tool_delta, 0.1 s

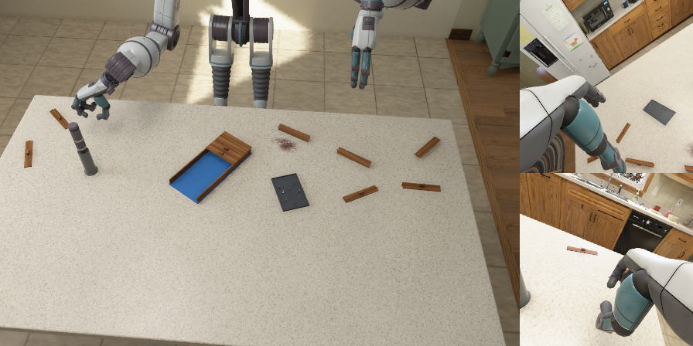R -616 1287 1314, -10 98 -18, -98 -7 16, 16, tips 24 32 133, 26 84 135, 9 54 92. L 299 937 1181, -1 100 0, 8 0 100, 119, tips 21 14 152, 30 -130 154, 6 -130 154. Base. Camera 1376, 1 77 63, 100 -1 0

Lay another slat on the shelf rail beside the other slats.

R485536504497500518501t500500500m500500500 L499500500 B500500500
